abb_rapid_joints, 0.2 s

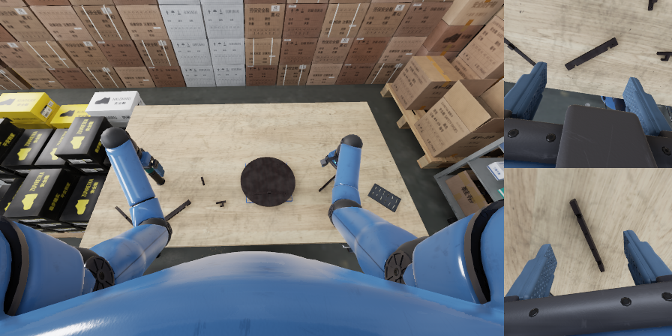R joints 21 25 64 0 -88 40, 547 -399 166, 0 0 -100, 88 47 0, 80. L joints 26 18 97 0 -115 -26, 485 417 295, 1 0 -100, 0 -100 0, 94. Torso joints 845. Base. Camera 97 -1 994, 50 -1 -87, -2 -100 0
T_ROB_R: MoveAbsJ [21.5,24.5,63.9,0.1,-88.5,40.3], vmax, fine, tool0;
T_ROB_R: g_MoveTo 80.2;
T_ROB_L: MoveAbsJ [26.3,18.1,97.2,0.0,-115.2,-26.3], vmax, fine, tool0;
T_ROB_L: g_MoveTo 94.0;
Set_torso [845.0];
Set_base [0.0,0.0,0.0];

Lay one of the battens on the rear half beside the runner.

T_ROB_R: MoveAbsJ [23.7,25.8,62.7,0.1,-88.5,29.7], vmax, fine, tool0;
T_ROB_L: MoveAbsJ [26.3,18.1,97.1,0.0,-115.1,-26.3], vmax, fine, tool0;
Set_base [0.0,0.1,0.0];
